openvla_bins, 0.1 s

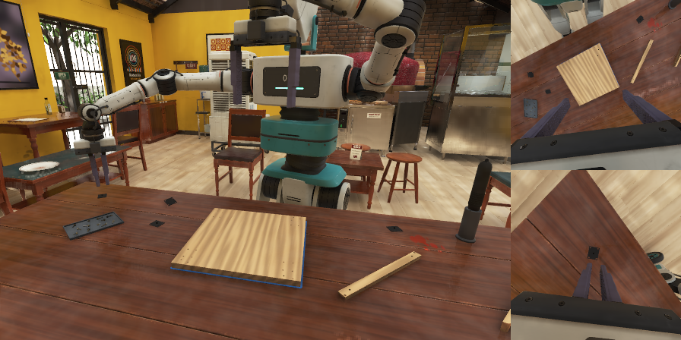R -575 45 1052, 1 95 31, 89 -15 44, 20. L 17 -159 641, -1 95 30, 86 16 -48, 128. Base. Camera 440, 1 -95 -31

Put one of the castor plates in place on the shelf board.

125 131 130 128 133 130 39 128 128 128 128 128 128 255 128 128 128
